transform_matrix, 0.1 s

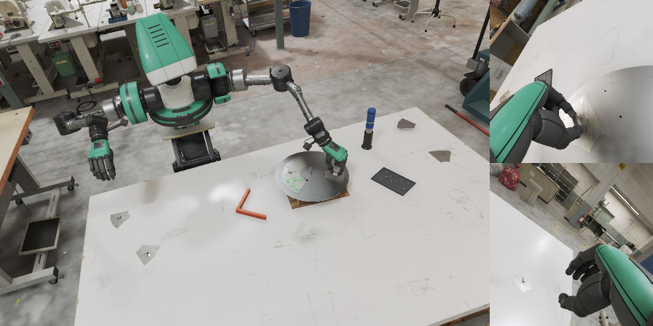R 528 -301 268, 42 0 -91, 91 0 42, 31, tips 15 24 124, 21 70 125, 4 69 125, -12 71 122, -28 73 109. L 633 560 66, 2 1 -100, -75 -66 -2, 5, tips 16 -33 124, 16 -60 125, 7 -45 62, -10 -43 56, -22 -42 51. Base. Camera 1568 54 1064, -75 11 -66, 25 96 -13
right matrix: 0.000 0.910 0.415 0.528 1.000 0.000 0.001 -0.301 0.001 0.415 -0.910 0.268; gripper: 0.031; thumb: 0.015 0.024 0.124; index: 0.021 0.070 0.125; middle: 0.004 0.069 0.125; ring: -0.012 0.071 0.122; little: -0.028 0.073 0.109
left matrix: 0.662 -0.749 0.024 0.633 -0.750 -0.662 0.007 0.560 0.010 -0.023 -1.000 0.066; gripper: 0.005; thumb: 0.016 -0.033 0.124; index: 0.016 -0.060 0.125; middle: 0.007 -0.045 0.062; ring: -0.010 -0.043 0.056; little: -0.022 -0.042 0.051
base: 0.000 0.000 0.000

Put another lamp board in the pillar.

right gripper: 0.030; thumb: 0.015 0.024 0.125; little: -0.027 0.073 0.109
left matrix: 0.668 -0.744 0.025 0.633 -0.744 -0.668 0.008 0.558 0.011 -0.023 -1.000 0.066; gripper: 0.000; thumb: 0.017 -0.044 0.121; index: 0.017 -0.049 0.122; middle: 0.007 -0.045 0.063; little: -0.021 -0.042 0.051
